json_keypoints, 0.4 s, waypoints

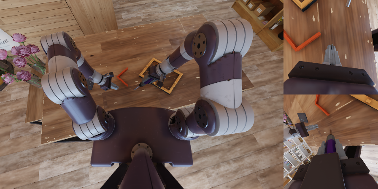R 337 -30 241, 0 55 -84, 0 -84 -55, 31. L 361 192 92, 0 -53 -85, -100 0 0, 2. Base. Head 0 68. Camera -1 1 850, 37 0 -93, 0 -100 0
{"right": {"points": [337.0, -95.8, 341.5, 337.2, -8.7, 255.0, 337.3, -51.8, 226.9]}, "left": {"points": [361.4, 256.2, 193.4, 350.4, 192.2, 91.9, 371.9, 192.2, 91.9]}, "base": [0.0, 0.0, 0.000], "head": [-0.001, 1.185]}

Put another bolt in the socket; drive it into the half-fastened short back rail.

{"right": {"points": [335.7, -94.9, 342.2, 336.1, -19.8, 248.1, 336.1, -36.7, 236.8]}, "left": {"points": [336.6, 193.7, 172.1, 327.2, 114.9, 81.5, 347.3, 115.0, 81.5]}, "base": [0.0, 0.1, 0.000]}
